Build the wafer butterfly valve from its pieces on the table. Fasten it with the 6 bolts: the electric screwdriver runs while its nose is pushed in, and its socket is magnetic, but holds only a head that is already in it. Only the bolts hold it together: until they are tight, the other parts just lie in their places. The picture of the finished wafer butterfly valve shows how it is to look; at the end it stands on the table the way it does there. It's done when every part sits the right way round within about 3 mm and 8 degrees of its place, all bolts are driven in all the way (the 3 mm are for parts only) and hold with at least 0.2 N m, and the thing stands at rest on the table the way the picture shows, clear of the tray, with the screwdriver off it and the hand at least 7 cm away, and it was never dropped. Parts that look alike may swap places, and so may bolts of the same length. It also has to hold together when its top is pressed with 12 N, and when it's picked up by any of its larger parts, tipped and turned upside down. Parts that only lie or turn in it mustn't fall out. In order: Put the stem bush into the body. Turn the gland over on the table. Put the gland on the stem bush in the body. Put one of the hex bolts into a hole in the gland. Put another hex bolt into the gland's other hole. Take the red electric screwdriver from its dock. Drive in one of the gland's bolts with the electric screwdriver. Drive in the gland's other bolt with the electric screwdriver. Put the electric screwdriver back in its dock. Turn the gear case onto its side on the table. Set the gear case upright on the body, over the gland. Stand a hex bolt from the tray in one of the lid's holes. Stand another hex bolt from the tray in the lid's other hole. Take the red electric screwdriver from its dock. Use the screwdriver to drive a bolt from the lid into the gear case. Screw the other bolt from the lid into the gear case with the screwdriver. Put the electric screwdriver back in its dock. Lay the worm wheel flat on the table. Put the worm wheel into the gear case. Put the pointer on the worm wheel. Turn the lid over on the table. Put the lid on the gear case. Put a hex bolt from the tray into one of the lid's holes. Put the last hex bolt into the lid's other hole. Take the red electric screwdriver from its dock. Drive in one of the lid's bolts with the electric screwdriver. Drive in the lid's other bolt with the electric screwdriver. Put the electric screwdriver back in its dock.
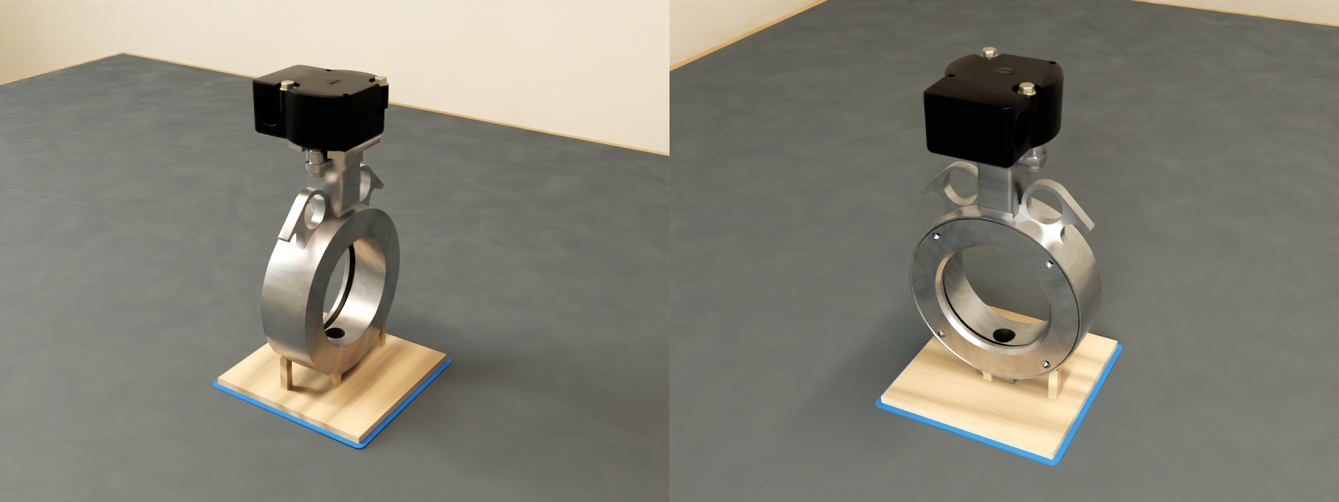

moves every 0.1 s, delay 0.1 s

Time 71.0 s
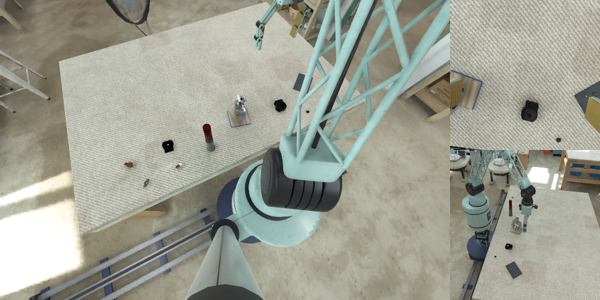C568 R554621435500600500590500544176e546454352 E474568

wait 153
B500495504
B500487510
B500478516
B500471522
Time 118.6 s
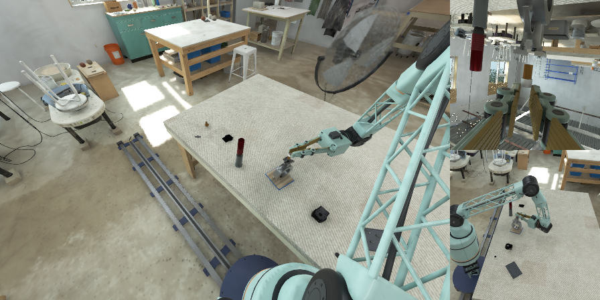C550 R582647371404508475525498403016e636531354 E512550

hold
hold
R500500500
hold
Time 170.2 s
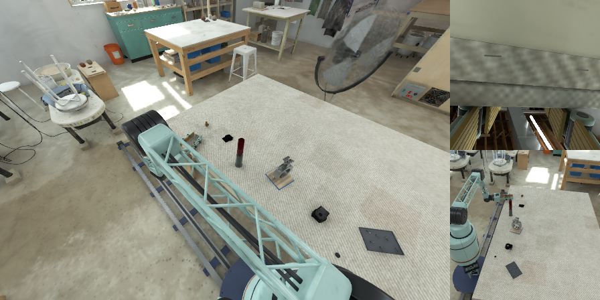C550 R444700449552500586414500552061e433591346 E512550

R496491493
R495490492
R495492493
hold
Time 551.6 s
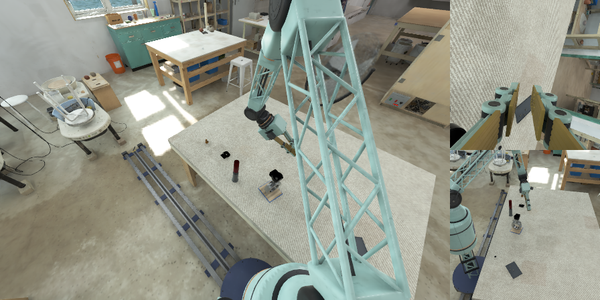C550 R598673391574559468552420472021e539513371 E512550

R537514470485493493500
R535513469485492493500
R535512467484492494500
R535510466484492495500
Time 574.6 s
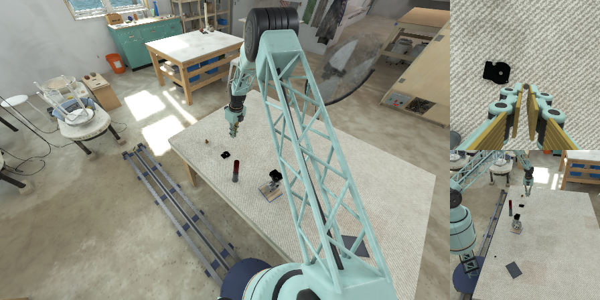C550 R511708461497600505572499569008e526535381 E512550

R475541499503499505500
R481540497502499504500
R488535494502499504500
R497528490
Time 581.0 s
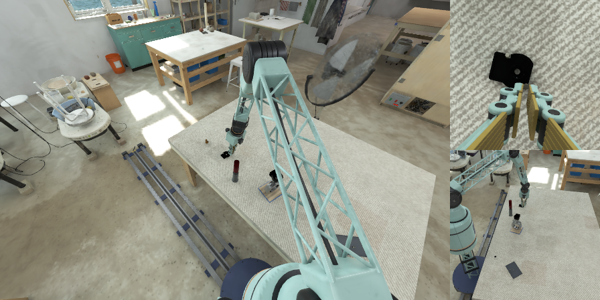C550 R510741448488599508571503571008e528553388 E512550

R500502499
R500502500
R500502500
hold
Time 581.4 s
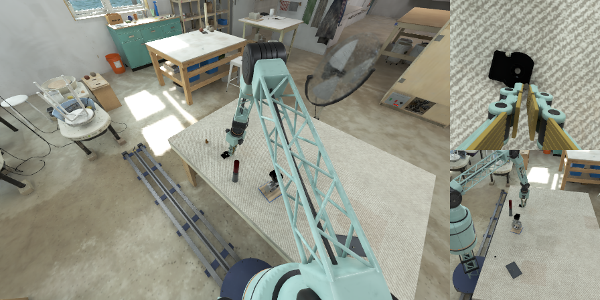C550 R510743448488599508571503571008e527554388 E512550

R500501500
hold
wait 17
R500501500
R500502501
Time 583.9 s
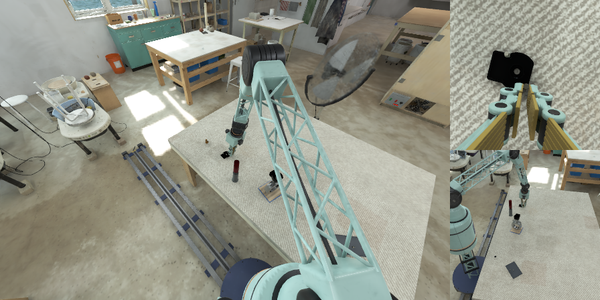C550 R510744448488599508571503571008e527556389 E512550

hold
R500502500
hold
R500501500
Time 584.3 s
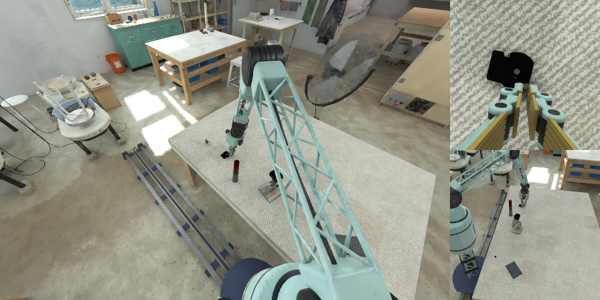C550 R510745448488599508571503571008e527556389 E512550

R500501500
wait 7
R500500500500500500509
hold
hold
hold
hold
hold
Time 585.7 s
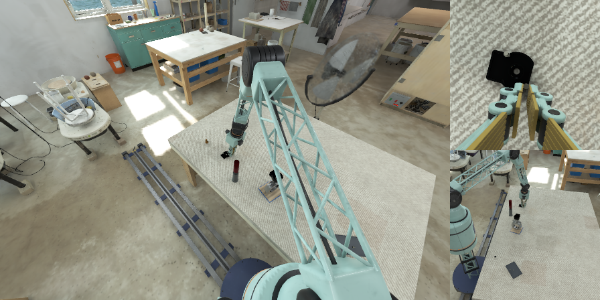C550 R510745448488599508571503571008e527556389 E512550

hold
hold
hold
hold
R500497499
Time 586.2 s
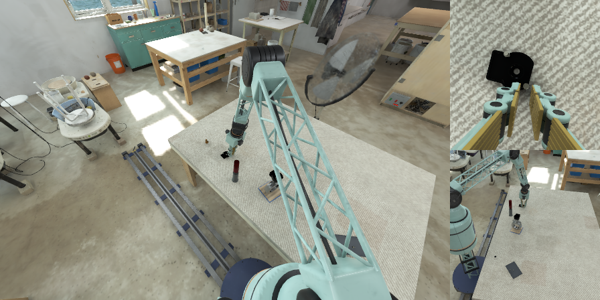C550 R510745448488599508571503571017e527556389 E512550

R501490499
R501485500
R501485500
R501490499
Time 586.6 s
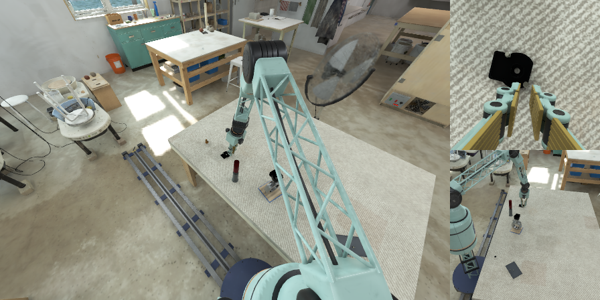C550 R510741448488599508571503571017e528553388 E512550

hold
hold
hold
hold
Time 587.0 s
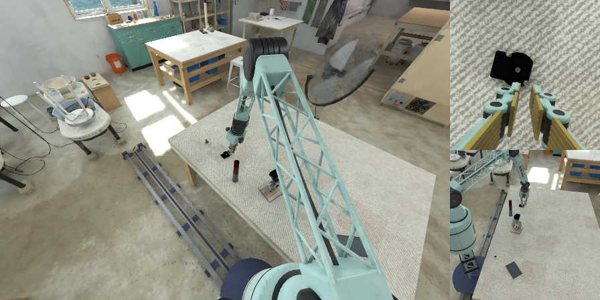C550 R510739447488599508571503571017e528551387 E512550

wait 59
R500496500
R500485501500499500500
R499474501500496501507
R500466501499491501500
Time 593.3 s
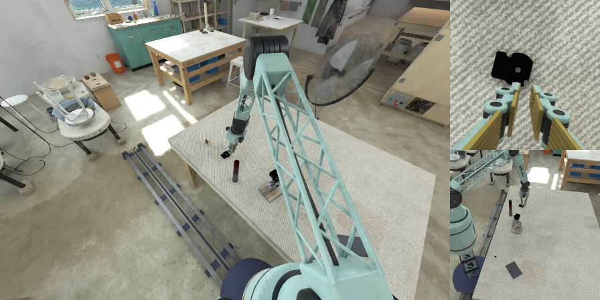C550 R510736447488599508570503571017e528548386 E512550

R501466501498486500514
R502467500497483501500
R502471497497483501507
R504473493497483502500
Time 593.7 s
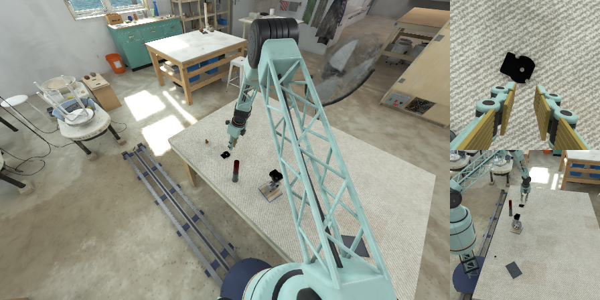C550 R511721448486599504556504583031e531538383 E512550

R504475489497482503507
R506477484497482503500
R507482480498483503507
R508486477498483504500
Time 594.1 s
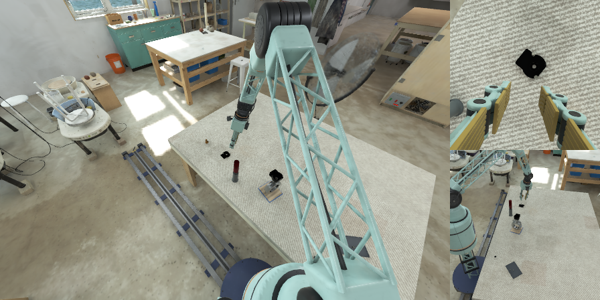C550 R512711444483599498535507593047e534529380 E512550

R510490475498483504507
R510493473498483504500
R509496471499483505508
R510498472499483505500
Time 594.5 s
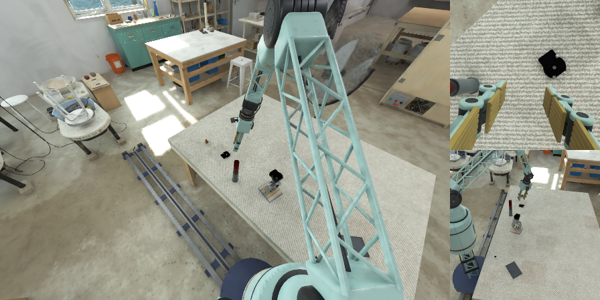C550 R517705433479597492506509599061e539523377 E512550

R510499472499483506507
R509500472499483506500
R510501472500484506508
R510500472501484506500
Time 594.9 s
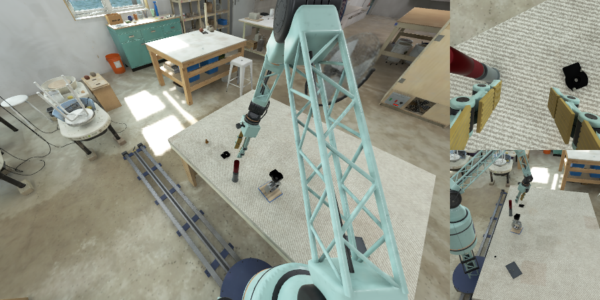C550 R521704420474596487479507598076e545520375 E512550

R510500471501484506505
R510501471500486506500
R509502473500489505500
R505503476500493503500
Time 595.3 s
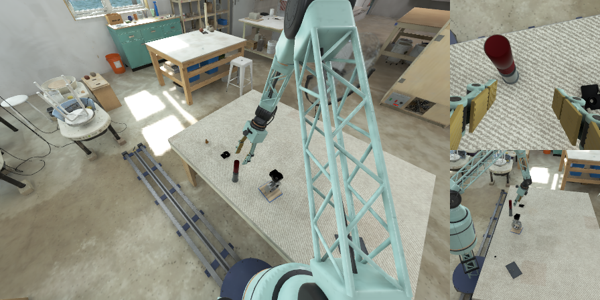C550 R525705408469593483457502590089e551518374 E512550

R501505481
R497507488499499500500
R496507494499499500504
hold
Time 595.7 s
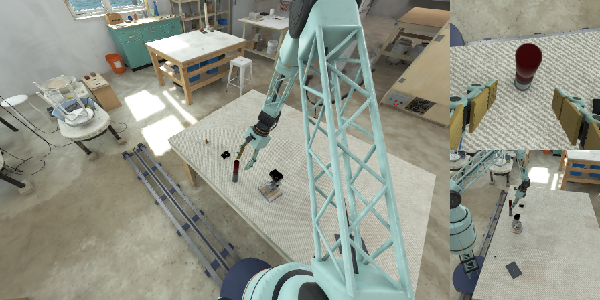C550 R526707400467593482451499587089e553517374 E512550

hold
R500500500499500500497
hold
hold
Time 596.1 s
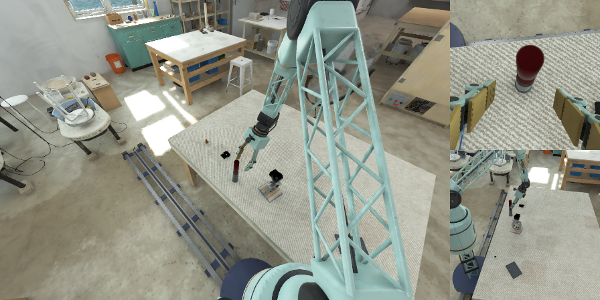C550 R525708399467593481451500587093e552519375 E512550

hold
hold
hold
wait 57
R499502499500500500491
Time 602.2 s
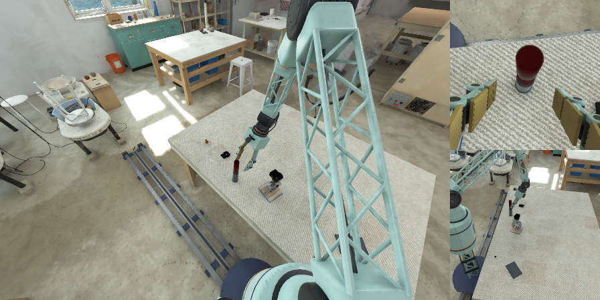C550 R525708399467592481451500587090e552519375 E512550

R495508497
R490514494501500500472
R485518491
R484517490501500500481
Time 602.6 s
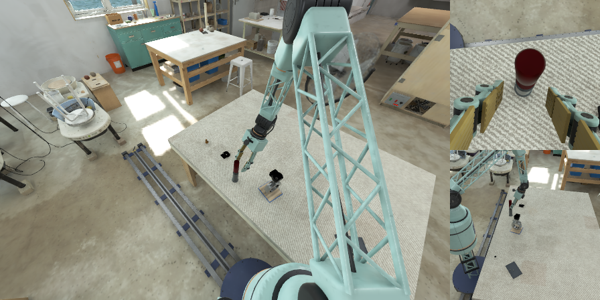C550 R522712397467593481451500587062e551521376 E512550

R486514492501500501500
R490511494
R493507496
R495504497
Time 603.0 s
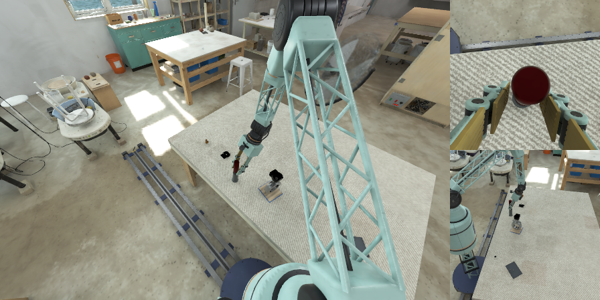C550 R517718394467592482450499587050e546526378 E512550

hold
R500500500500500500503
R500500500500500500503
R500500500500500500496
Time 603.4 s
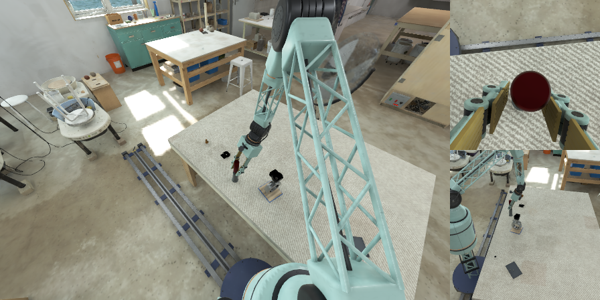C550 R516719393466592482451499587053e545526379 E512550

hold
hold
hold
hold
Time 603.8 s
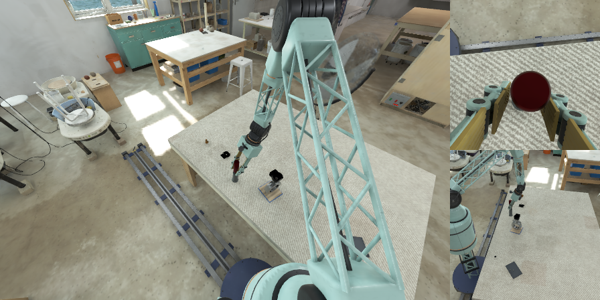C550 R516719393466592482451499587048e545526379 E512550

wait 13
R500500500500500500472
hold
hold
hold
hold
hold
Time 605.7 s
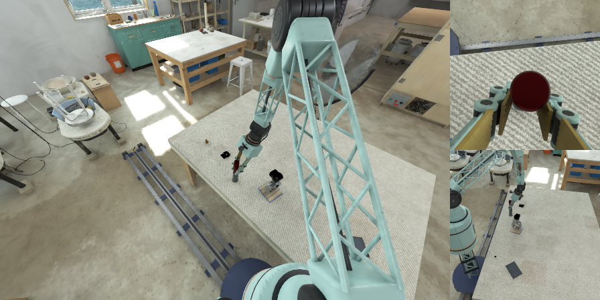C550 R516719393466592482451499587034e545526379 E512550

hold
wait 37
R499495500
R499489500
R500484500
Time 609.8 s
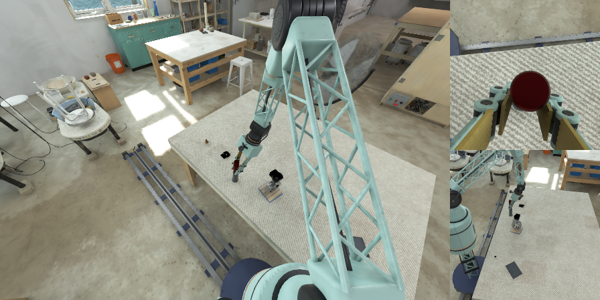C550 R516717393466592482451499587034e545526378 E512550

R501481500
R500473501
R499463501
R500461500
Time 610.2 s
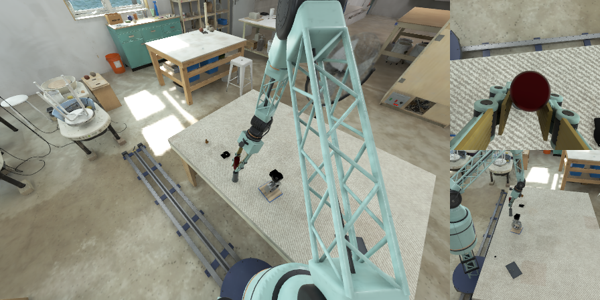C550 R516707393466593483451499587034e545518374 E512550

R501466500
R500474500
R499481501
R496489509
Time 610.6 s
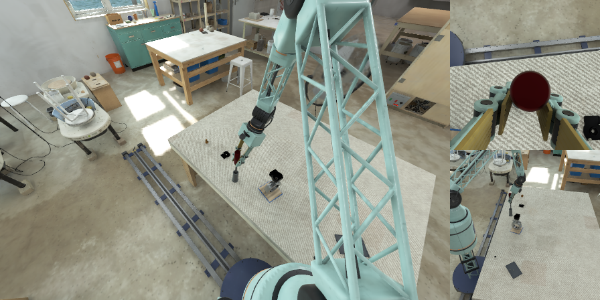C550 R516695394467593483451499587034e545506367 E512550

R493495518499501501500
R489502529499505500500
R486507537501510499500
R483510542502513499500
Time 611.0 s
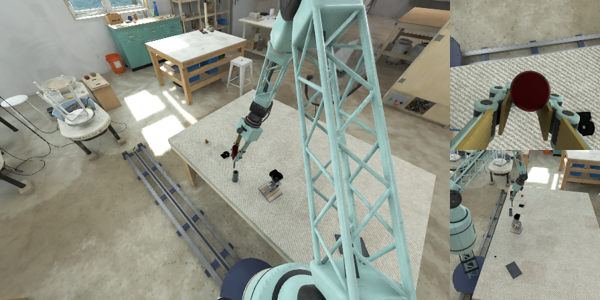C550 R512693403466592482455501589034e543507367 E512550

R482510545502514500500
R482510546502514500500
R482510547503514500500
R482510546503515501500
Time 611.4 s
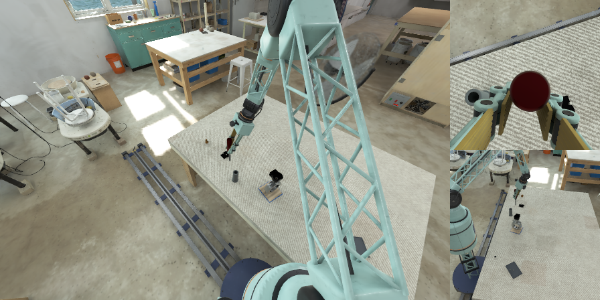C550 R504698422466593488474502596034e539516372 E512550

R483509546503515502500
R483509545503514502500
R484508543503513502500
R487509536502509501500
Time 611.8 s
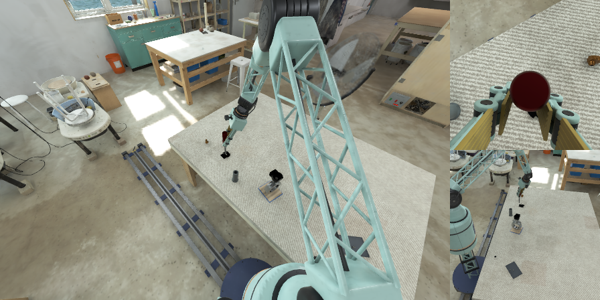C550 R497702442463593496494502600034e535526378 E512550

R491509528502505501500
R495509517503503501500
R498508508
R500504503
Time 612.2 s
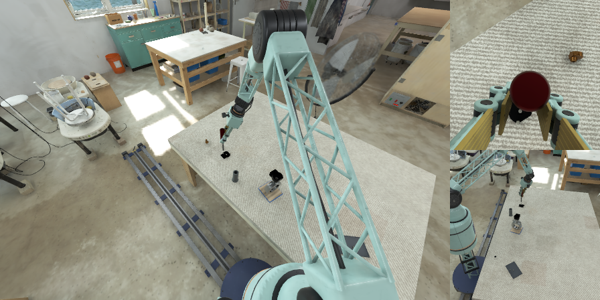C550 R494706452463593498500502600034e533534381 E512550

hold
hold
hold
hold
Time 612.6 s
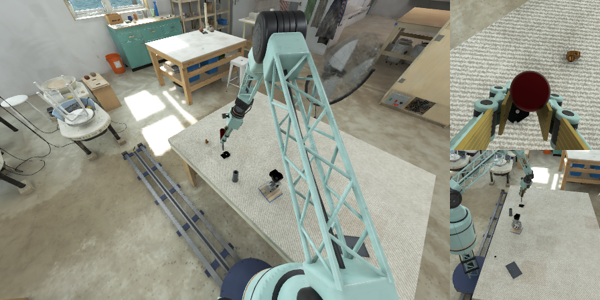C550 R493708452462593501501500600034e533535382 E512550

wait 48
R497503500
R493509499
R491512499
R492511499
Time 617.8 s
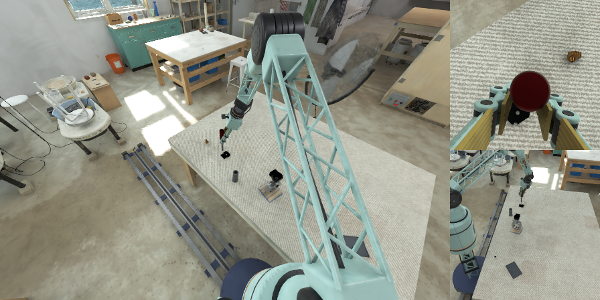C550 R492710452462593500501500600034e532537382 E512550

R495509499
R497507499
R499505499
R500503500
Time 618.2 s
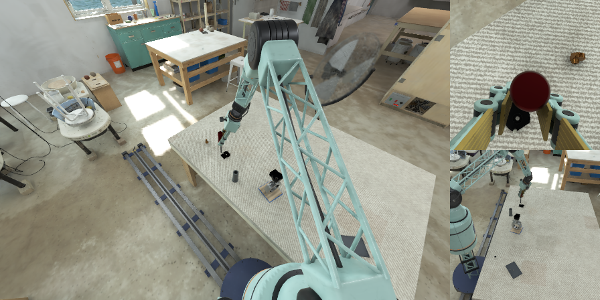C550 R490714452463593500501500600034e530540384 E512550

R500502500
R500501499
R500501499
R501501500
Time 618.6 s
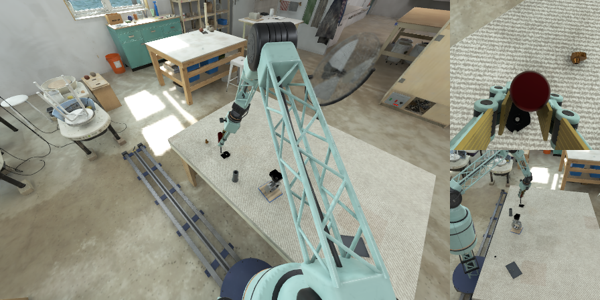C550 R489716452462593501501500600034e530541384 E512550

R501501500
hold
hold
R501499500
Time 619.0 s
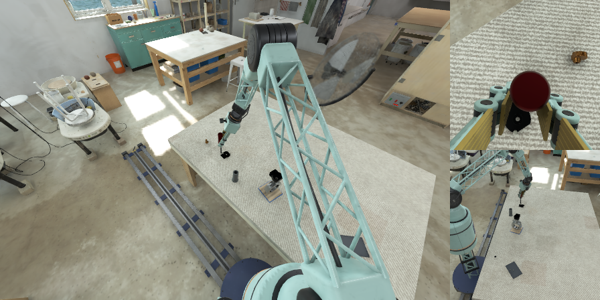C550 R490717452462593501501500600034e530542384 E512550

R502499500
R503499500
R503499500
R502499500
hold
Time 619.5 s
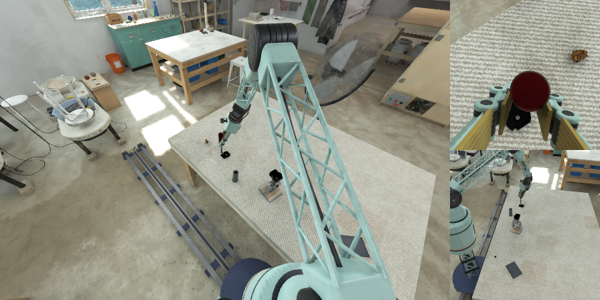C550 R491717452462593501501500600034e531542384 E512550

hold
hold
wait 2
R499498500
hold
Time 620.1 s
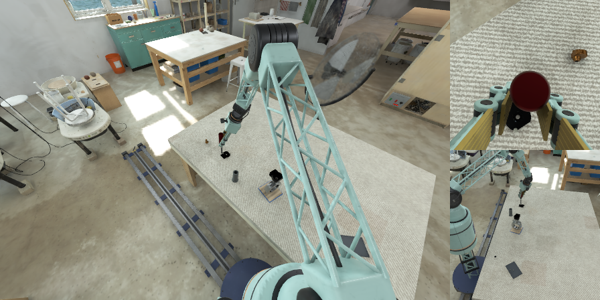C550 R491717452462593501501500600034e531542384 E512550

hold
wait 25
R500494499
R500488499
R501483500
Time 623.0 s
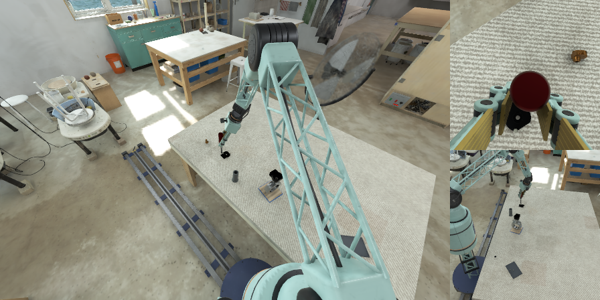C550 R490716452462593501501500600034e531541384 E512550

R502482502499500501500
R505483501
R508485501499500502500
R507492501
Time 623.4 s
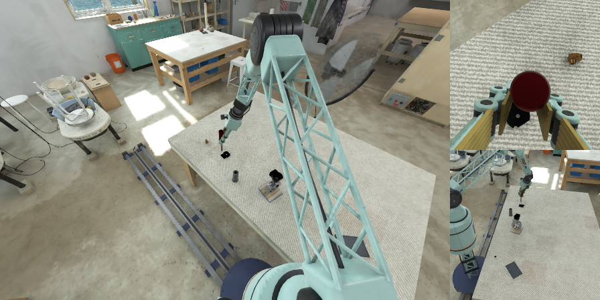C550 R491709452462592500501500600034e532536382 E512550

R505501500499500501500
hold
hold
hold
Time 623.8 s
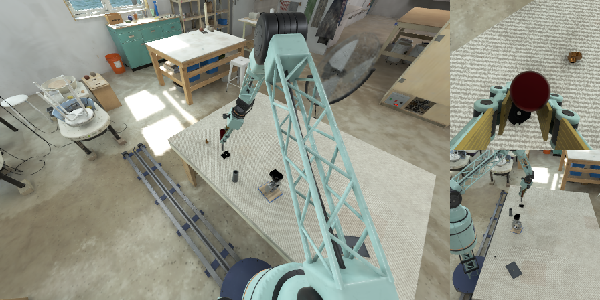C550 R494708452460592499501501600034e534536382 E512550

hold
R500500500
hold
hold
hold
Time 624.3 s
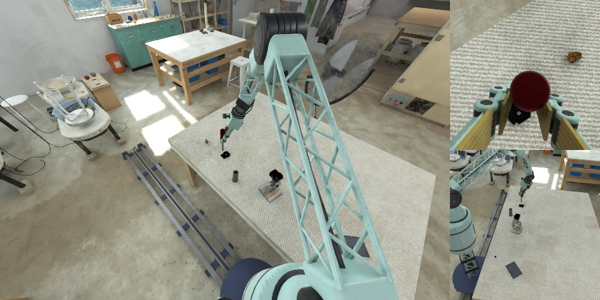C550 R493708452460592500501501600034e534536382 E512550

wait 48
R501503500
R501508500
R501510499501500500500
R500509499
R500506499
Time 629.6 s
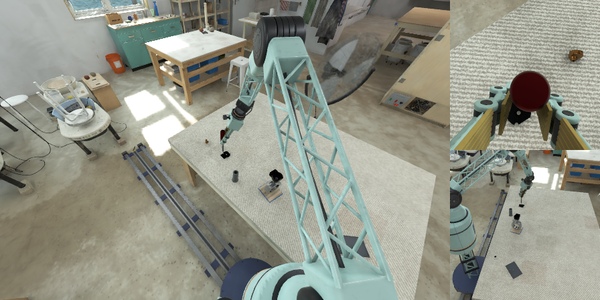C550 R494711452460592500501501600034e534538383 E512550

R501505500
R501503500
R500502500
R500501500
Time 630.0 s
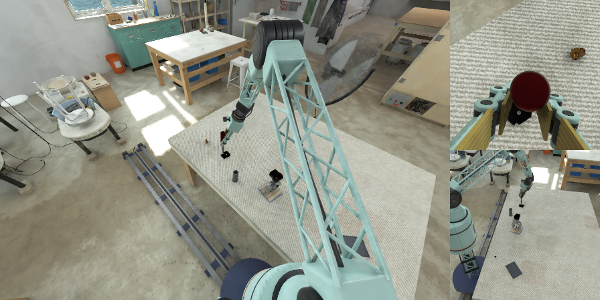C550 R494714452461592500501500600034e534540384 E512550

hold
R501500500
hold
R500501500
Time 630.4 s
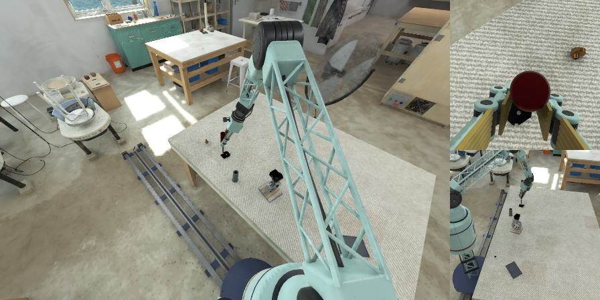C550 R494715452461592500501500600034e534541384 E512550

hold
hold
hold
hold
hold
